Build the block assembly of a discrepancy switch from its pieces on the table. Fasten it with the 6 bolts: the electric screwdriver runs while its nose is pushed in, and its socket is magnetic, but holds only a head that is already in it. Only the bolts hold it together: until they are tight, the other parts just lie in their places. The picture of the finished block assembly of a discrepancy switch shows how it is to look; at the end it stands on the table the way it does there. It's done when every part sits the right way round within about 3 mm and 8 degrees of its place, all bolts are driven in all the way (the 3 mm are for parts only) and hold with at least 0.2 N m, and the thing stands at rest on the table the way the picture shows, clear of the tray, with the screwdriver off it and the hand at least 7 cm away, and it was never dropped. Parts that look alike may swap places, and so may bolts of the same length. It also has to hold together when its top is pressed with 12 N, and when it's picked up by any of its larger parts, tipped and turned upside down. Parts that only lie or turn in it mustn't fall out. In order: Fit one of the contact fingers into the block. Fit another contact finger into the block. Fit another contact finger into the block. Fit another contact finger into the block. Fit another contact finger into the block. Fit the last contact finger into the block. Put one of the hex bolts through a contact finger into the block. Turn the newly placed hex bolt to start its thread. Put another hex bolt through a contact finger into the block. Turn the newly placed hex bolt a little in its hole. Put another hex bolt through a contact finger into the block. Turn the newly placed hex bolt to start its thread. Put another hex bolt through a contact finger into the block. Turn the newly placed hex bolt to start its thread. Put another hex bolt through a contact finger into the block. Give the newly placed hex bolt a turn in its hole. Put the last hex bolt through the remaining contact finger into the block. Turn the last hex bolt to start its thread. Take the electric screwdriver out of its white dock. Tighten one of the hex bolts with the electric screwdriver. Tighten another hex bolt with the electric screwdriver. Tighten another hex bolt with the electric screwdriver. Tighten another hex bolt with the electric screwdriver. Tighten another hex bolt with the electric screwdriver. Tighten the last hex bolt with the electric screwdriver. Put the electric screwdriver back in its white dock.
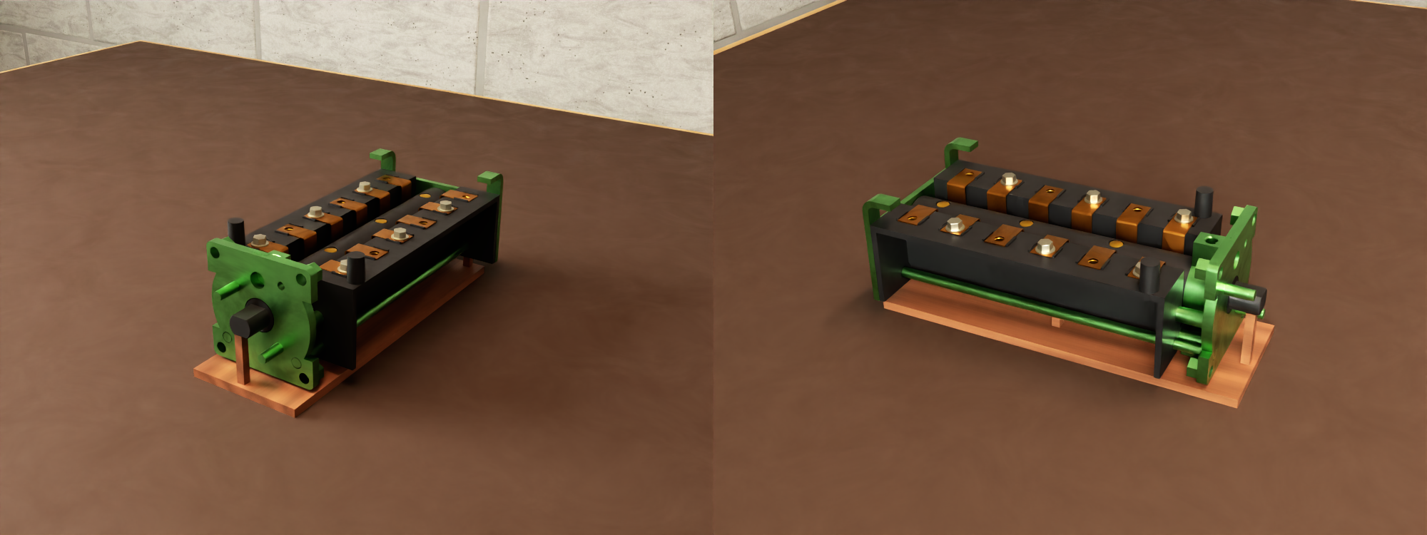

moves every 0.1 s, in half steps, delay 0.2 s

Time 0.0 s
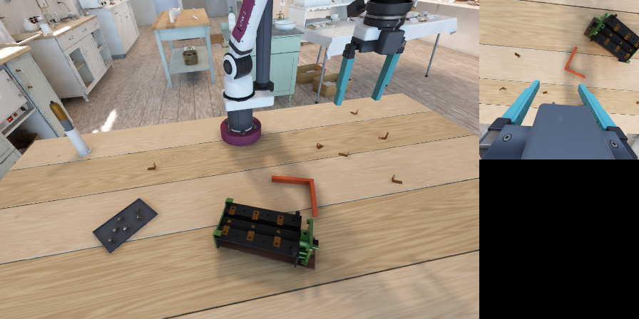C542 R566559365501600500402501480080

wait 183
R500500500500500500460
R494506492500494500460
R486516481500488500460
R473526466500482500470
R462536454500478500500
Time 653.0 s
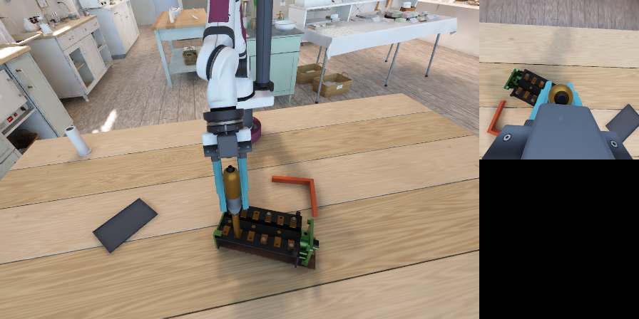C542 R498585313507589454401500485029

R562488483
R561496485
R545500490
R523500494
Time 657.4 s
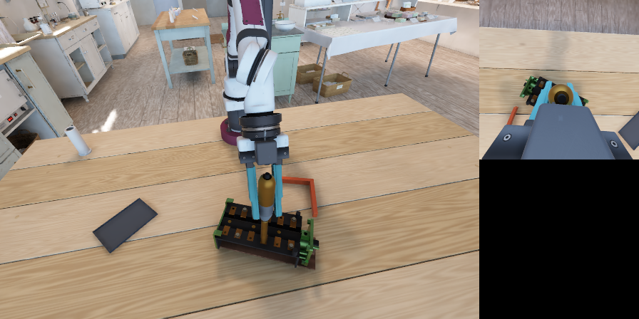C542 R512587309507589455401500485029

hold
R498506501
R498506501500502500500
hold
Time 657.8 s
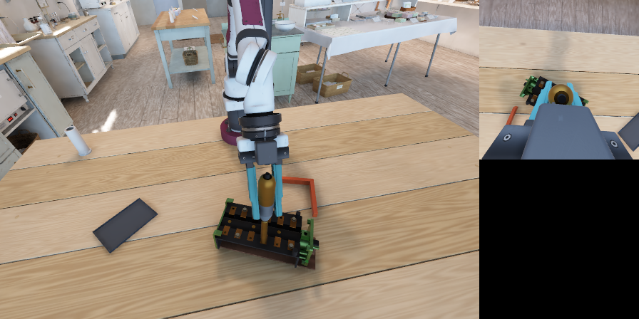C542 R512587309507589454401500485029

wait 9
R500500500
R500492500
R504482499
R509470499
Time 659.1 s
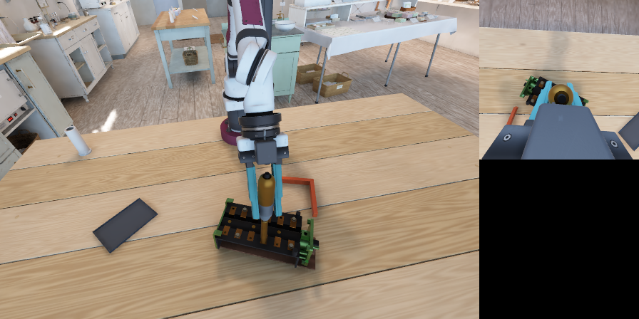C542 R512586309507589454401500485029

R531472492
R558484485
R564492483
R555498487
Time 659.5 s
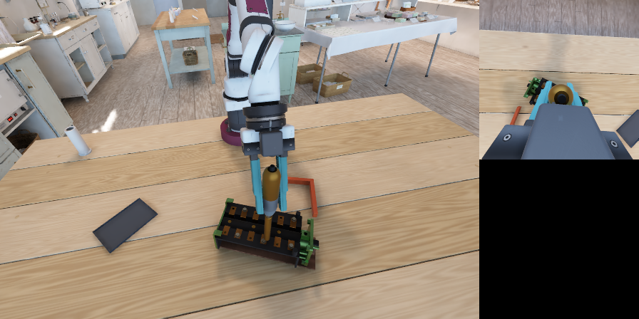C542 R517581308506589455401500485029

R534500493
hold
hold
R500498500
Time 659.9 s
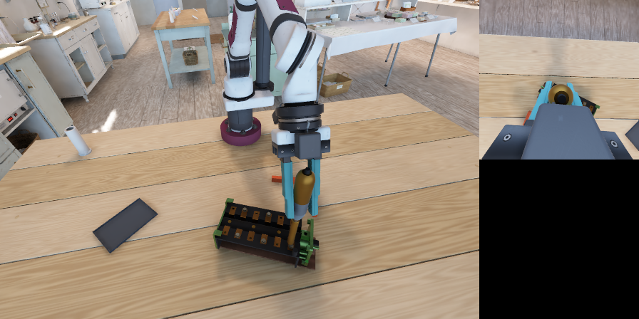C542 R527581306506589455401500485029

hold
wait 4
R500504500
R500508500
R500510500
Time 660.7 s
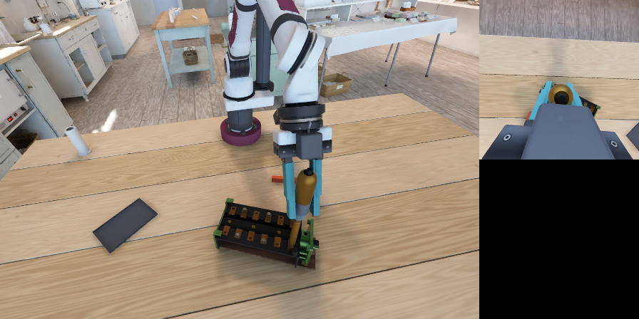C542 R527581306507589454401500485029

R500508500
R500506500
R500506500
R500506500
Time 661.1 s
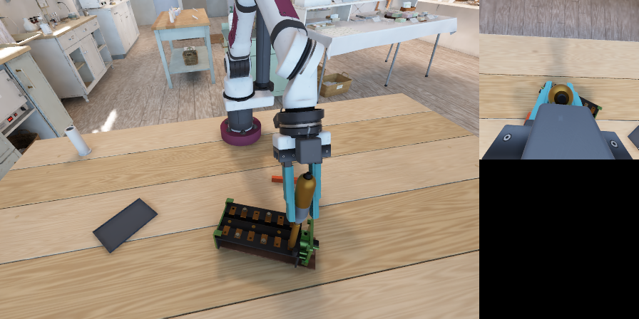C542 R527583305507589454401500485029

R498508501
R498510501
R500508500
R500508500
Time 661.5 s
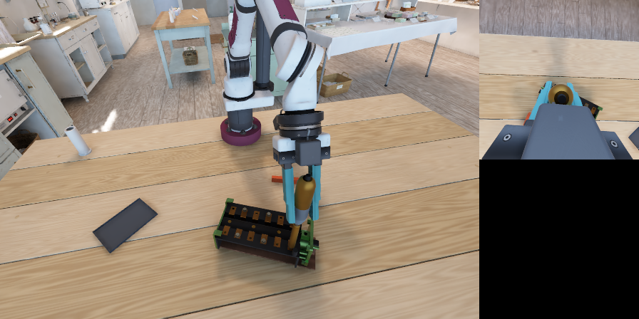C542 R527584305507589454401500485029

R499506498
R500506500
R500506500
R500506500
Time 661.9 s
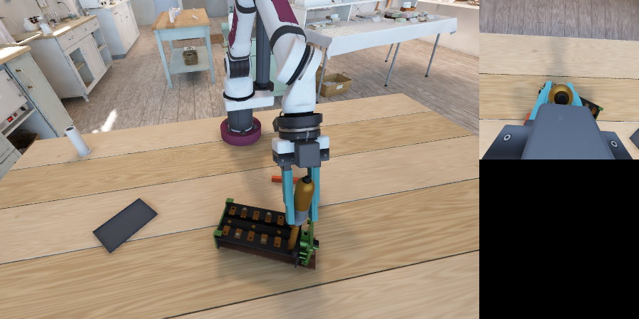C542 R527585305507589454401500485029

R500508500
hold
R500508500
hold
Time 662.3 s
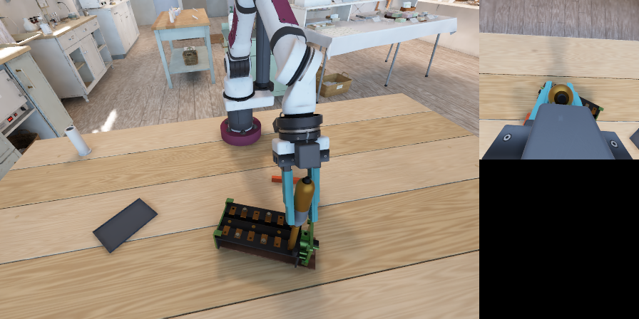C542 R527585305507589454401500485029

R500508500
R498508501
R498510501
hold
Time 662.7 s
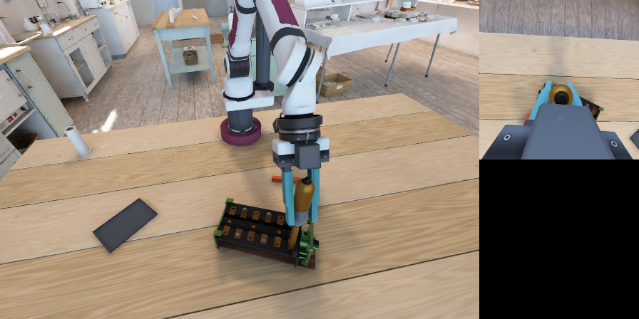C542 R527586305507589454401500485029

hold
R500510500
hold
hold
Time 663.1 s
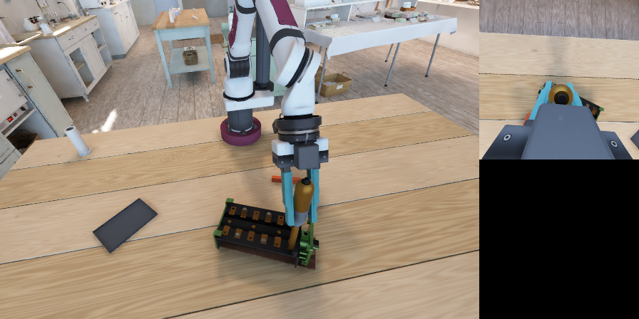C542 R527586305507589454401500485029

hold
R500508500
hold
R500508500
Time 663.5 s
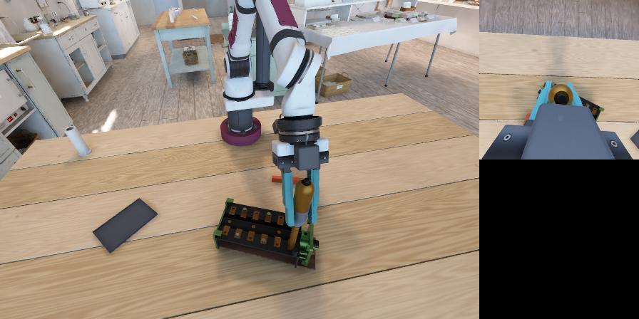C542 R527586305507589454401500485029

hold
hold
hold
hold
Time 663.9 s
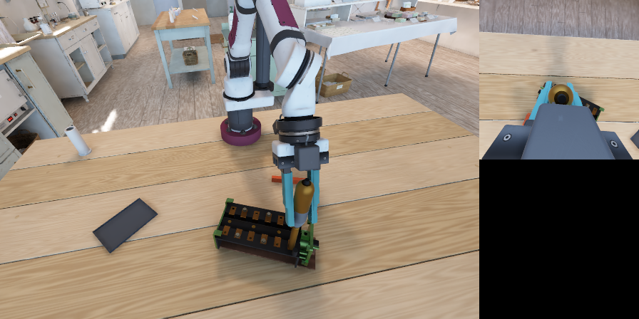C542 R527587305507589454401500485029

hold
hold
hold
hold
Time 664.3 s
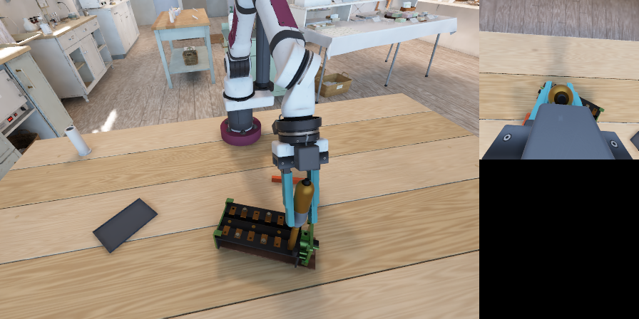C542 R527587305507589454401500485030

hold
hold
hold
hold
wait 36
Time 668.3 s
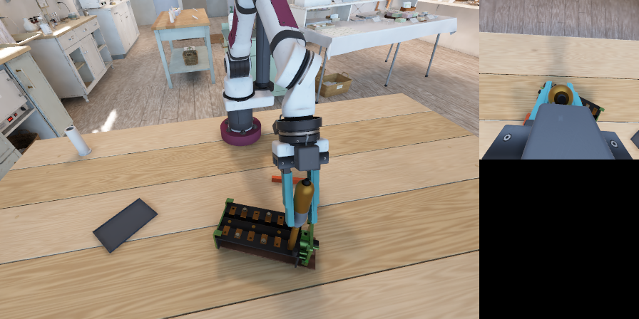C542 R527587305507589454401500485030

hold
hold
hold
hold
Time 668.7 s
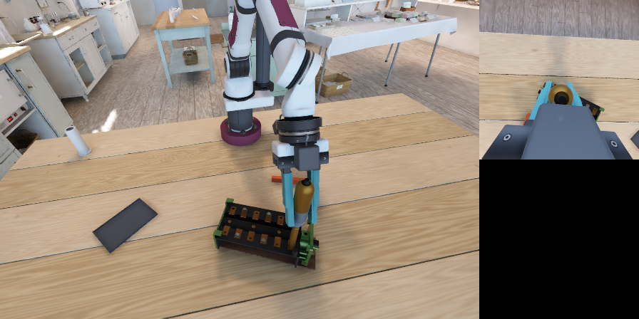C542 R527587305507589454401500485030

R500500500
R500492500
R500482500
R502472506
R506472525
R511480546
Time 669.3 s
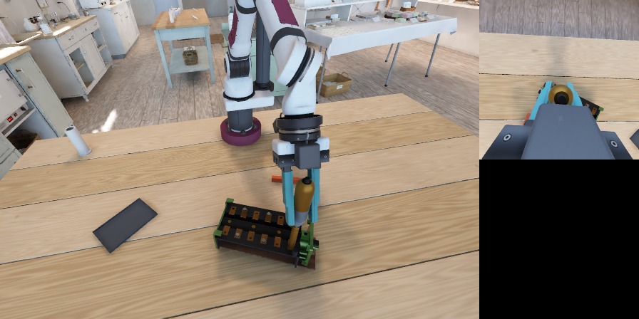C542 R527584305507589454401500485030

R515490558
R516496560
R513500552
R510502537
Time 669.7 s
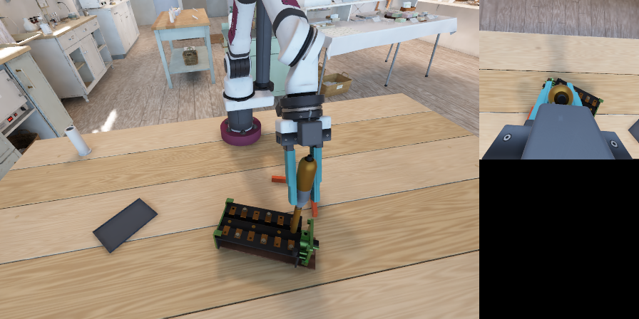C542 R530580316507588454401500485030

R504502519
R502500506
hold
hold
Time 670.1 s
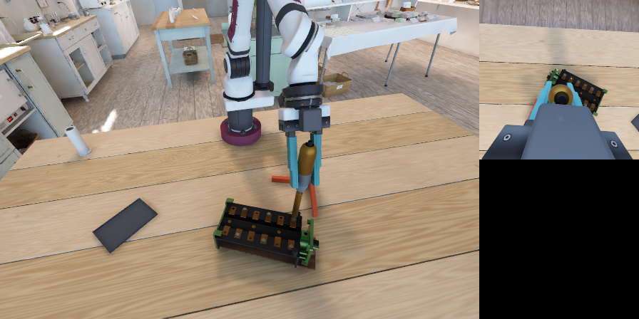C542 R531581322507589454401500485030

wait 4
R500500500
R500504500
R500508500
R500508500
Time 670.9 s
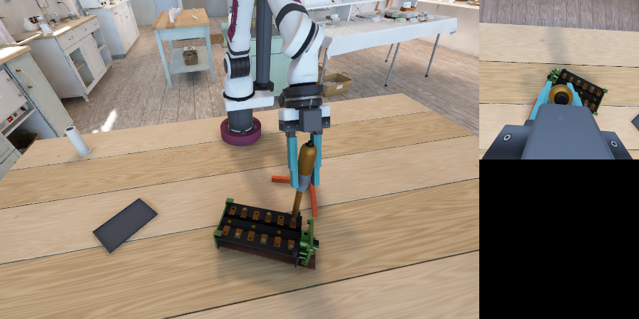C542 R531581322507589454401500485030

R500508500
R501506502
R501506502
R500506500
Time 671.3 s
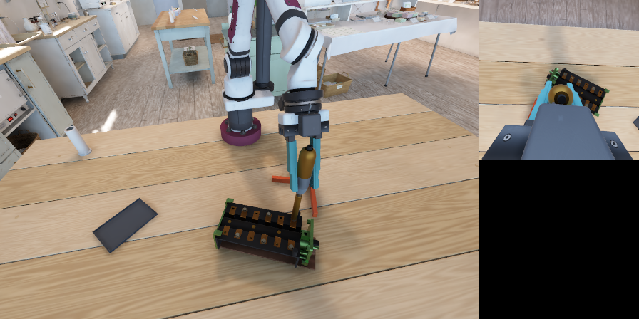C542 R532583322507589454401500485030

R500506500
R500508500
R500508500
R498508501
